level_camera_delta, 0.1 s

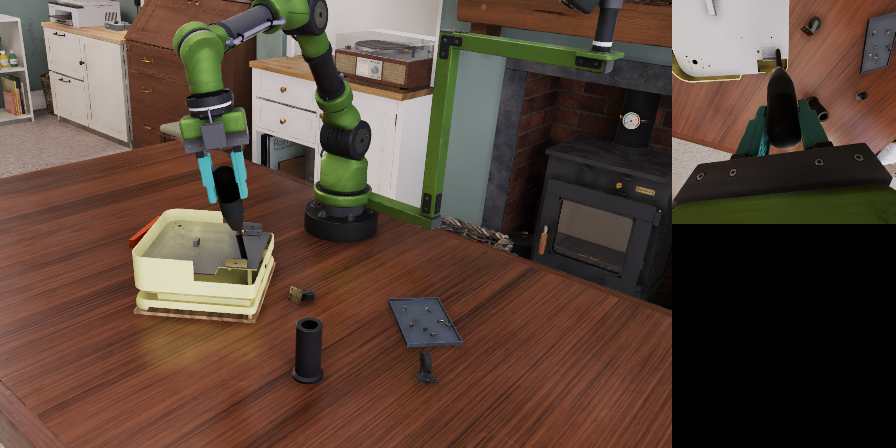R -151 362 941, 18 98 -6, 98 -18 12, 37. Camera 1362, 2 40 92, 100 -5 0

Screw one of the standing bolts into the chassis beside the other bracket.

R505486512490500505490
